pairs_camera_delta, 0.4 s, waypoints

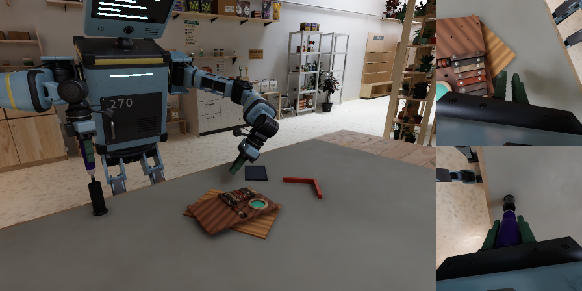R -416 36 784, 4 95 31, 69 20 -70, 34. L 57 94 938, -56 80 21, -9 -31 95, 12. Base. Camera 472, -3 -95 -31

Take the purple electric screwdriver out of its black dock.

R: position x=-2 y=-64 z=-21 rotation rx=+0.0 ry=+0.0 rz=+0.1 grip=-14 | L: position x=+0 y=+0 z=+0 | base forward=+0 left=+0 turn_left=+0.0
